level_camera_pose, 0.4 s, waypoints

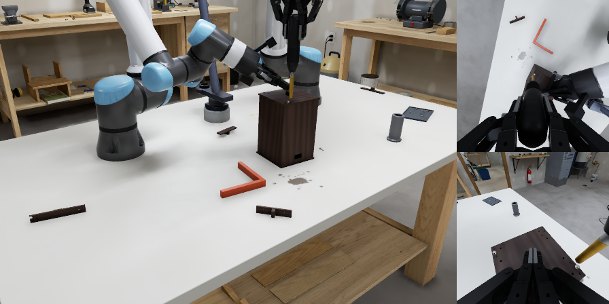R 158 314 1155, 85 52 3, 3 0 -100, 0. L 168 151 1077, 1 100 1, -84 1 54, 33. Camera 544, 0 42 91, 100 0 0
R540579539585552503503500400000 L542538519501600501416501554033

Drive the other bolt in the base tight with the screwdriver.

R540579539585553503503500400000 L542537519501600501416501554024
